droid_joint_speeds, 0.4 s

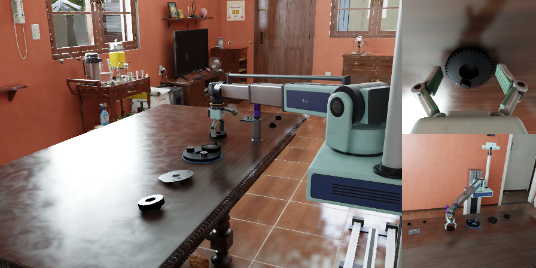R joints 40 84 214 239 0 -84 -40, 744 -584 13, -1 -1 -100, -1 100 -1, 96. Torso joints 605. Base. Camera -28 1194 578, 42 -86 -28, -90 -43 -2

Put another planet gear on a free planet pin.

[0.00, 0.00, 0.000, 0.000, 0.00, 0.00, 0.00, 0.27, 0.000, 0.000, 0.000, 0.000]
